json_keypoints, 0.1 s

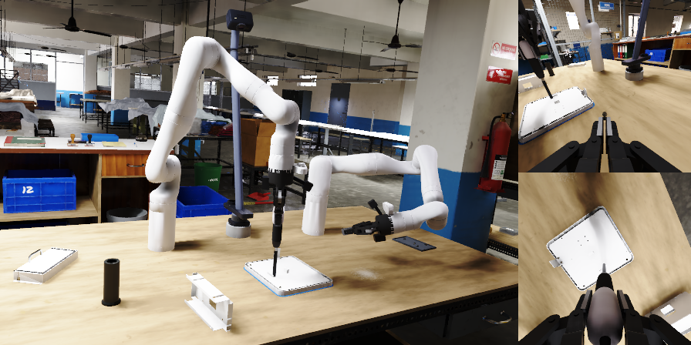R 429 -85 208, 0 3 -100, 87 -50 -1, 34. L 357 262 110, -49 -83 -27, -84 53 -12, 2. Camera 1456 -725 551, -86 47 -18, 47 88 8
{"right": {"points": [428.3, -88.3, 327.9, 405.3, -71.7, 208.2, 452.3, -98.7, 207.7]}, "left": {"points": [416.1, 361.5, 142.8, 348.0, 268.2, 108.6, 366.8, 256.2, 111.3]}}

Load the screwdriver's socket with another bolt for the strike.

{"right": {"points": [429.1, -87.7, 327.1, 419.7, -79.9, 207.3, 437.0, -89.8, 206.9]}, "left": {"points": [407.3, 318.3, 124.1, 338.0, 220.9, 108.1, 358.1, 209.3, 109.2]}}
